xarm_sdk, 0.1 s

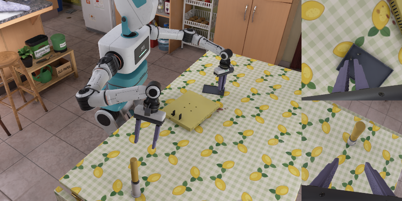R 390 -532 235, -6 -27 -96, -100 -3 7, 73. L 583 322 30, 0 0 -100, -66 -75 0, 13. Base. Camera 769 -1335 1153, -31 73 -61, 92 39 -2
right.set_servo_cartesian([390.3, -531.8, 235.5, 175.6, -15.6, -87.2])
right.set_gripper_position(485)
left.set_servo_cartesian([583.4, 321.9, 29.8, -179.8, 0.2, -41.6])
left.set_gripper_position(83)
base.move(0.0, 0.0, 0.0)

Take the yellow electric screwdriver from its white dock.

right.set_servo_cartesian([386.3, -580.8, 256.2, 176.9, -19.4, -93.6])
right.set_gripper_position(438)
left.set_servo_cartesian([583.4, 321.9, 28.8, -179.8, 0.2, -41.6])
base.move(-0.3, 0.0, 0.0)
